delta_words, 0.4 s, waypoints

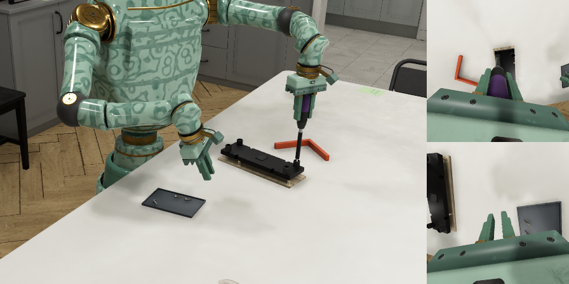R 22 779 1472, 35 92 15, -33 27 -90, 16. L 287 648 1606, 0 100 0, -87 0 -50, 31. Base. Camera 851, 2 42 91, 100 -5 0

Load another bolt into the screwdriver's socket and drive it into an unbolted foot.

R left 37 down 7 near 28 tipnear 13 ccw 27 tipright 1 L up 1 tipaway 0 close 30 B500500500
